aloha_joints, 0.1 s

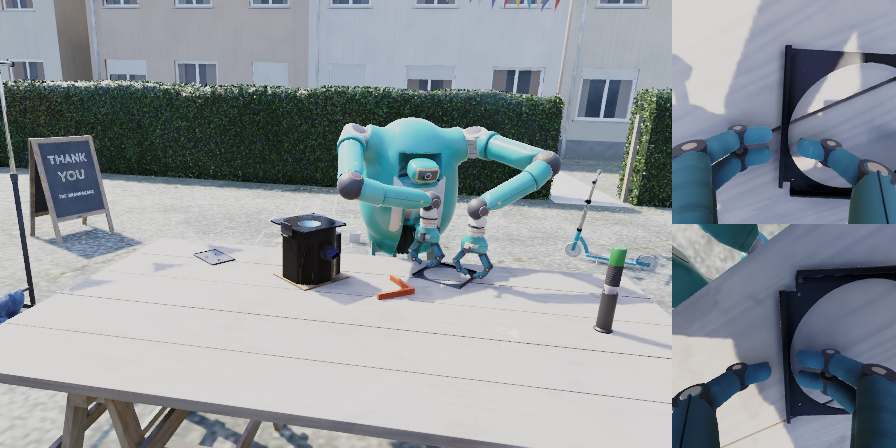R joints 73 25 -89 113 63 -81 58, 265 3 17, 0 -1 -100, 68 73 -1, 24, tips 0 -21 129, 12 20 131, -12 20 131. L joints 80 47 -96 107 75 -64 127, 382 129 18, 0 0 -100, -68 -73 0, 24, tips 0 21 129, 12 -19 130, -12 -19 130. Torso joints 489. Base. Camera 1811 -488 587, -96 10 -26, 10 99 3
[1.388, 0.821, -1.678, 1.860, 1.304, -1.112, 2.215, 0.19, 0.000, 0.021, 0.129, 0.012, -0.019, 0.130, -0.012, -0.019, 0.130, 1.266, 0.443, -1.551, 1.979, 1.102, -1.410, 1.021, 0.19, 0.000, -0.021, 0.129, 0.012, 0.020, 0.131, -0.012, 0.020, 0.131, 0.489, 0.000, 0.000, 0.000]

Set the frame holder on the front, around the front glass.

[1.376, 0.810, -1.681, 1.842, 1.295, -1.105, 2.211, 0.19, 0.000, 0.021, 0.129, 0.012, -0.020, 0.130, -0.012, -0.020, 0.131, 1.257, 0.438, -1.559, 1.964, 1.091, -1.400, 1.014, 0.19, 0.000, -0.021, 0.130, 0.012, 0.020, 0.131, -0.012, 0.020, 0.131, 0.488, 0.000, 0.000, 0.000]
